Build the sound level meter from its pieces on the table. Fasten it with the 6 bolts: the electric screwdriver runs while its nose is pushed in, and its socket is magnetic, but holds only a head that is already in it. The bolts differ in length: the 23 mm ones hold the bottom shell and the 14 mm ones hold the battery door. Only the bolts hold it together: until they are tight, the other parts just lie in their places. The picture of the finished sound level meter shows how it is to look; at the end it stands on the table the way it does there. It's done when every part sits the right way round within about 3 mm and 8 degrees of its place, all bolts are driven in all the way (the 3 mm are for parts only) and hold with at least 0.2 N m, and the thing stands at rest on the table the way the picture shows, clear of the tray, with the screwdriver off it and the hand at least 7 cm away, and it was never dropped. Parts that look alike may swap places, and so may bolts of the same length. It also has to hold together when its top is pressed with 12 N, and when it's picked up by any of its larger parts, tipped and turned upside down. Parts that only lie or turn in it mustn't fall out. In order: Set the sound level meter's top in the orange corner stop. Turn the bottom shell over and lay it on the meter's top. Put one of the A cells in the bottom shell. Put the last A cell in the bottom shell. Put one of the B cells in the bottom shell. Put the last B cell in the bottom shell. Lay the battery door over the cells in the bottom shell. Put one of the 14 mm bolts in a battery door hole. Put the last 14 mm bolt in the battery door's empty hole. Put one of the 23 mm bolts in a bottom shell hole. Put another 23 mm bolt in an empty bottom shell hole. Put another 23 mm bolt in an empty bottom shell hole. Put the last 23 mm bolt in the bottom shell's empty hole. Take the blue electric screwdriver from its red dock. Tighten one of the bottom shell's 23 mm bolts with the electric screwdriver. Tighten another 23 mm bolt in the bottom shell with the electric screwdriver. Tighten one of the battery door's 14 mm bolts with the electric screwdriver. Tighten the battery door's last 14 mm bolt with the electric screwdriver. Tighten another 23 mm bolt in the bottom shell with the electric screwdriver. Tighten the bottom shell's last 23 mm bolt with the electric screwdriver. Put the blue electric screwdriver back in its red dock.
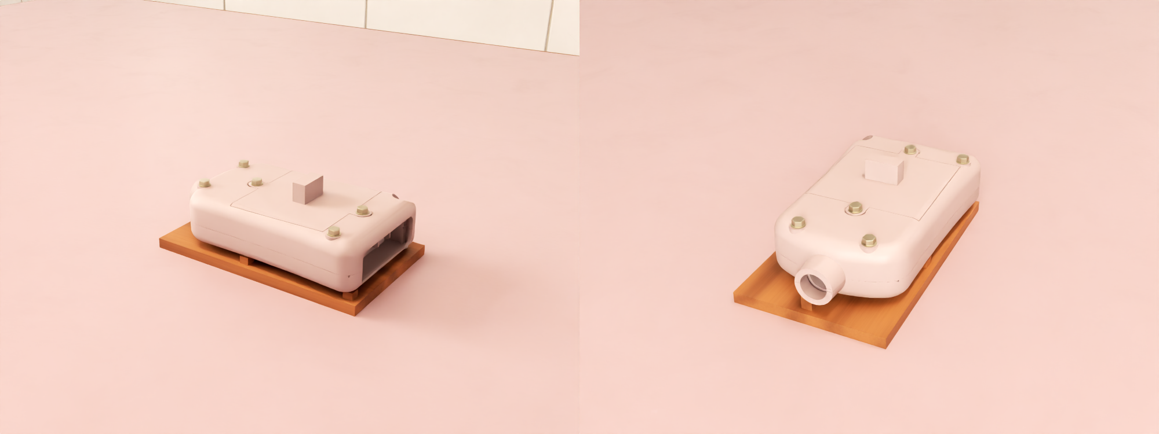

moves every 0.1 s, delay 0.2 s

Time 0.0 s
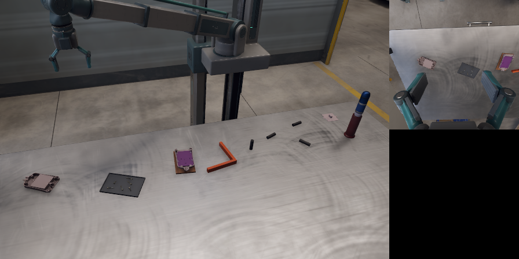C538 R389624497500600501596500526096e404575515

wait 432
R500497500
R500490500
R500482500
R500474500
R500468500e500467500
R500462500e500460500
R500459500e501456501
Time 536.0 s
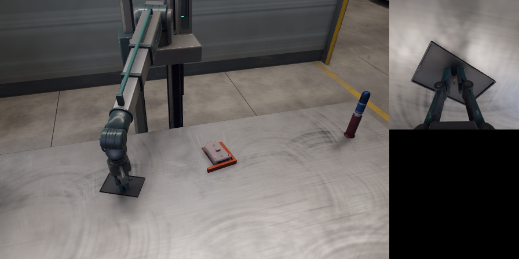C538 R430717444501600500410501456011e432654468

hold
hold
hold
hold
hold
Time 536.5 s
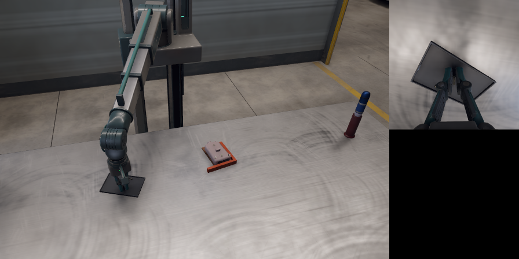C538 R430717444501600500410501456006e432654468

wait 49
R500493500
R500483500
R506472505497499498500
R516466512492497496500
R527467520487495494500
R536473525483493492500
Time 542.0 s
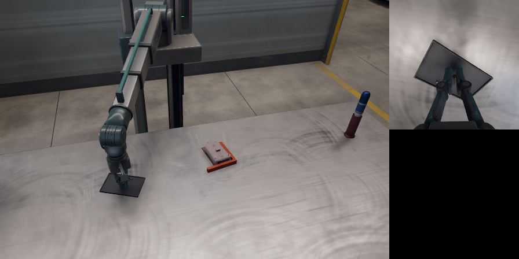C538 R431710444502600498411501455006e433647471

R541482528481492490500
R544487530480492489500
R545490530480492488500
R545492530480492488500
R544493530480492487500
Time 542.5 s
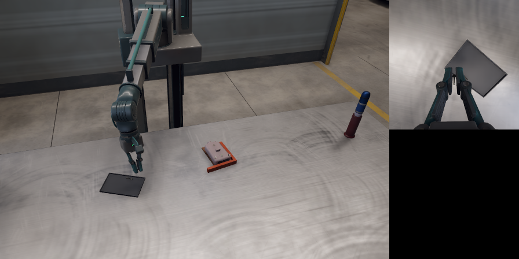C538 R447701455516595474416500446006e441642497

R543493531481491486500
R543492532481491486500
R543493532482491486500
R543493532482491485500
R543493531482491485500
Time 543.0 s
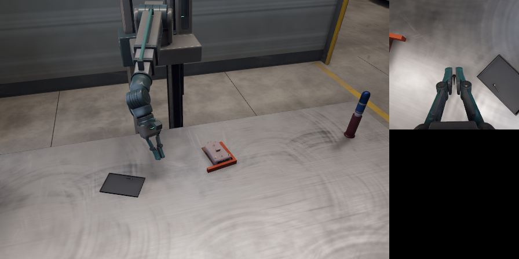C538 R466698469538579452423499436006e446647523

R543492532482491484500
R544492531483491484500
R544492532484491484500
R543493531484491484500
R542495531484491483500
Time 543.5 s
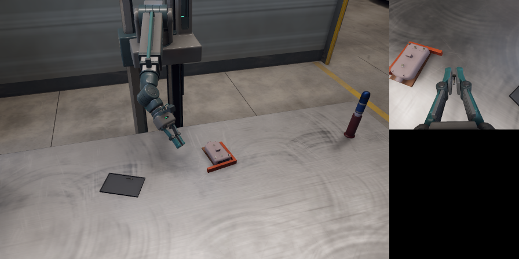C538 R485694482561553441432497427006e451655541

R542497531484490482500
R540503530485491483500
R537511528487491484500
R527521520490494488500
R515528511
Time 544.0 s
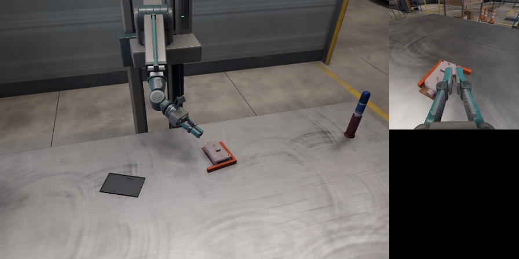C538 R503693496578522441441496420006e457669552

R506524504
R502515501
hold
hold
hold
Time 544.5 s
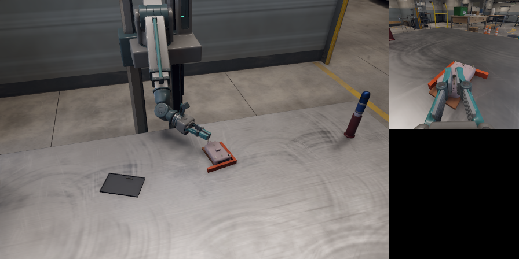C538 R509702500582511443444495418006e459680552

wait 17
R499502500
R499504500
R499505501
R500505501
hold
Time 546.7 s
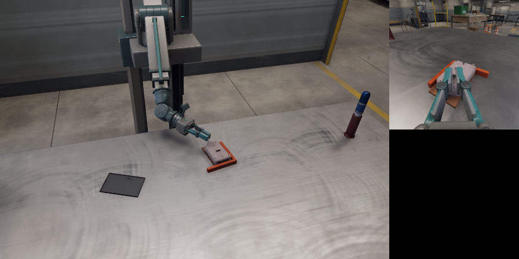C538 R508703500582511444444495417006e459681552

R500500500
hold
R500500500
hold
R500502501
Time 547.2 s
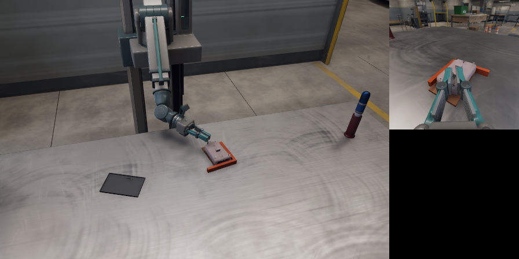C538 R508703500582511444444495417006e459681553

hold
R499501500
hold
hold
R500501499
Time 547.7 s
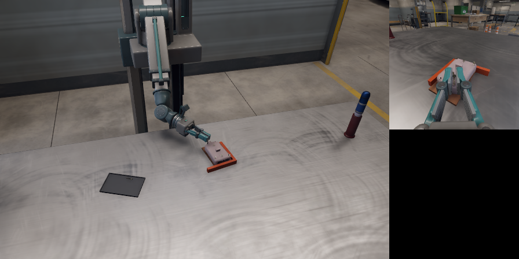C538 R508704500582511444444495417006e459681553

R501501498
R502501499
R502501500
R501501501
R500501501
R499501501
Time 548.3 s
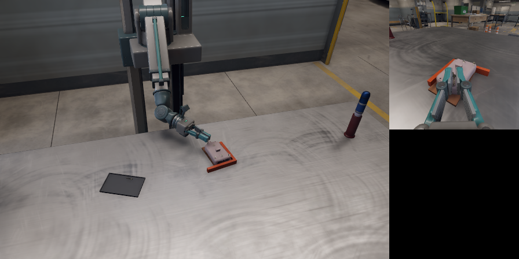C538 R509704500582511444444495417006e459682553

hold
R498501500
R499501499
hold
R501501499
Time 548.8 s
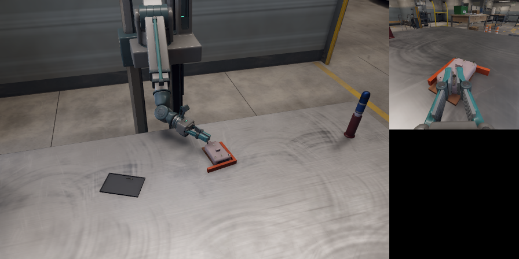C538 R508704500582511444444495417006e459682553

hold
hold
R500500500
hold
hold
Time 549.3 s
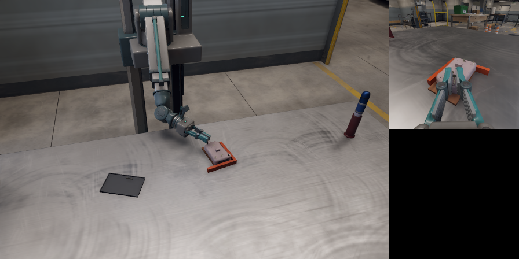C538 R508705500582511444444495417006e459682552

hold
hold
hold
hold
R500501500499500501500
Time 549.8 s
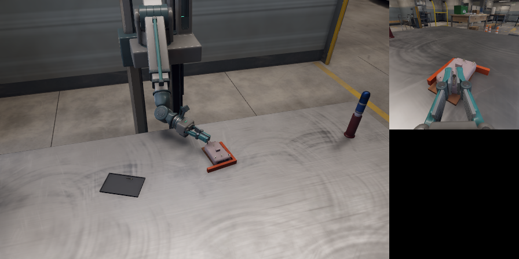C538 R508705500582511444444495417006e459682552

R500503501
R500505501
R500506501
R501506500
R500506500
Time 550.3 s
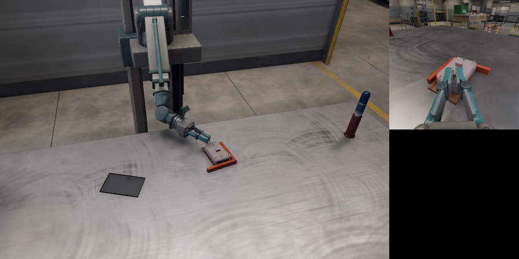C538 R508706500582512443444494418006e459683553

R500505500
hold
hold
hold
hold
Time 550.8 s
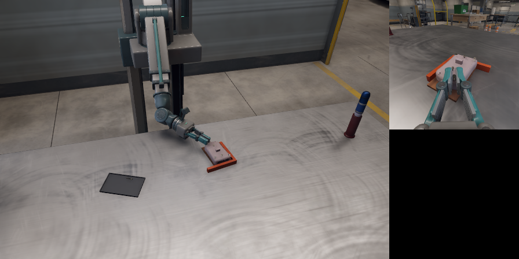C538 R508708500582512443444494418006e459685552

hold
hold
R500500500500500500514
R500500500500500500510
hold
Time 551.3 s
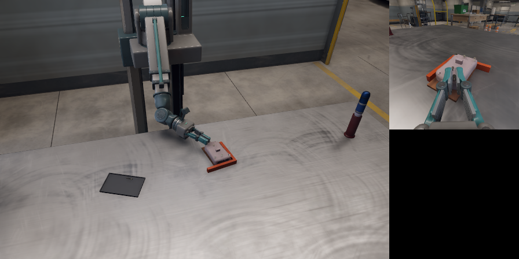C538 R508708500582512443444494418006e459685552

hold
hold
hold
R500498500
R498492501
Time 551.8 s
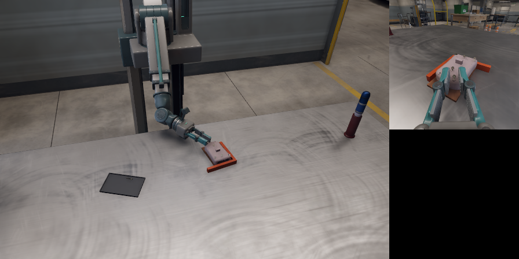C538 R508708500582512443444494418016e459685552

R497488502
R497490502
hold
hold
hold
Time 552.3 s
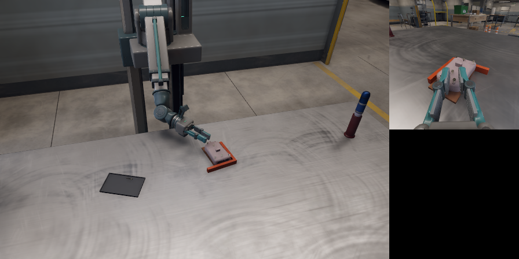C538 R508705501582512443444494418016e458682553

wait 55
R499498500
R498490498500500501500
R495481496502499502500
R486476490505499507500
R476478484509498512505
R468484478511498516500
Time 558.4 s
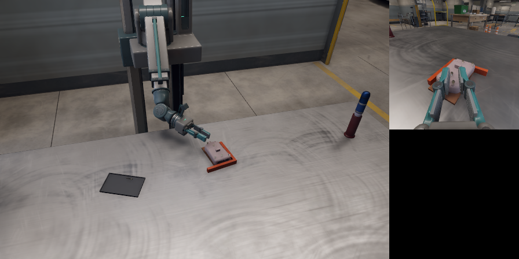C538 R507701500582514444445494417016e457676552

R464492475513498517503
R462497474513498518500
R461501474513498519500
R460503474512498519500
R460504474512498519500
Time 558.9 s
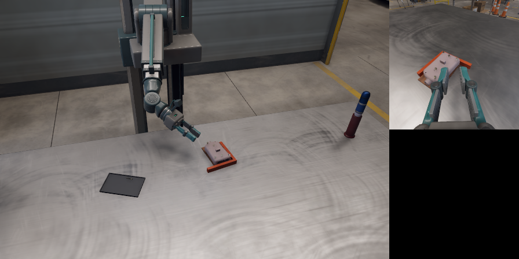C538 R493696490577542452449495414019e448659540

R461504475512497519500
R462504475512497520503
R461505475512497520500
R461505475512497520500
R461504474512497520500
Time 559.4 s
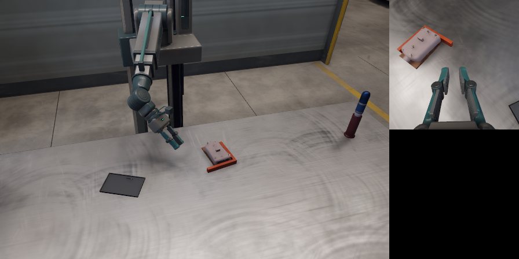C538 R476697480563570465454497411019e441649522

R462503474511497520500
R462503474511497520500
R462503474510497520500
R463504475510497520500
R465505476510497519503
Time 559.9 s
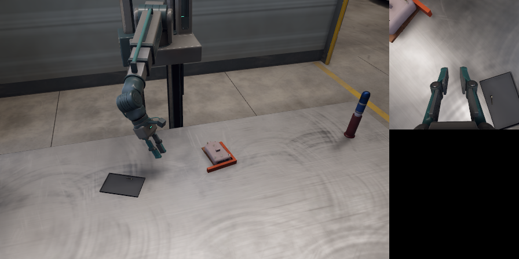C538 R459699469540590481459499409022e438642502

R467508478509497519500
R468511479508497518503
R469516480507497517500
R472521482507497515500
R479526487505498511500
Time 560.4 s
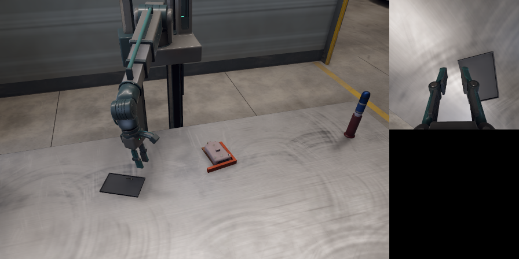C538 R443702458514599495463500407026e438642485

R487527492503499507500
R494519497
R498509499
hold
hold
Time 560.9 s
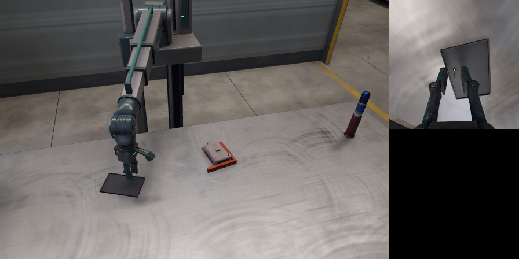C538 R436711454501600501465501406026e438650478

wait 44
R500500500501499500485
R500501500
R500501500502500499500
R500501500502500499500
R500501500502500499500
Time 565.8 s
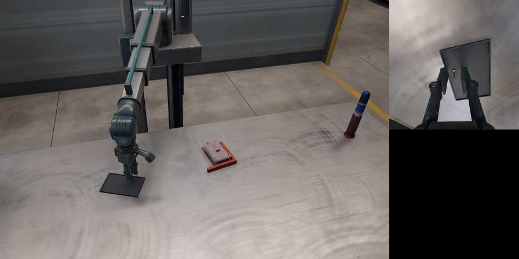C538 R436712454501600501466502406012e438650478

R500501500502500499500
R500501500503500499500
hold
R500501499502500499500
R500501500502500499500
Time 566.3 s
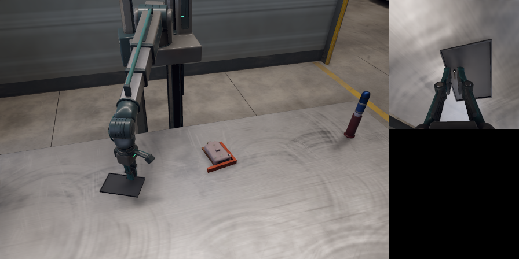C538 R436712454503600505466505406011e437650476

R499501500503500499500
R500501500
R500501499502500499500
R500501500502500499500
R500502500502500499500
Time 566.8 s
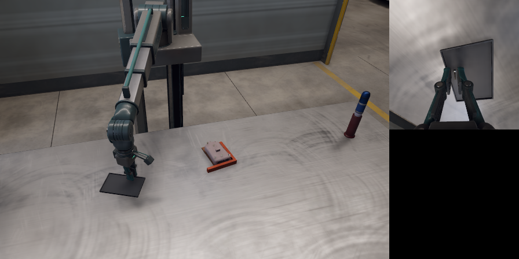C538 R436713454504600508466509407011e437651474

R500502500503500499500
hold
R500501499502500499500
R500501500502500499500
R500501500503500499500
